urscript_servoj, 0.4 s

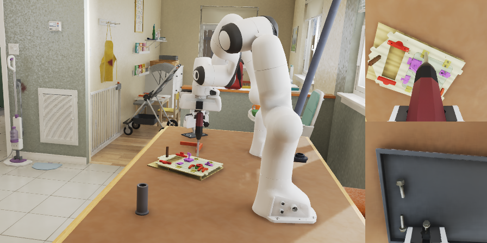R joints -37 32 -1 129 2 19 -1, 477 -684 15, 1 0 -100, 62 78 0, 8. L joints -5 16 61 122 -19 51 -23, 392 -90 239, 0 0 -100, -100 0 0, 34. Camera 208 1623 590, 15 -96 -22, -99 -16 4
servoj([-0.6415, 0.5587, -0.0154, 2.2535, 0.0348, 0.3256, -0.0167]) # right
rq_move(230) # right
servoj([-0.0957, 0.2862, 1.0681, 2.1339, -0.3265, 0.8918, -0.4058]) # left
rq_move(146) # left

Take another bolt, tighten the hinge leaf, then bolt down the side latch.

servoj([-0.6416, 0.5614, -0.0153, 2.2527, 0.0350, 0.3237, -0.0169]) # right
rq_move(255) # right
servoj([-0.0968, 0.2857, 1.0673, 2.1391, -0.3270, 0.8865, -0.4063]) # left
rq_move(255) # left
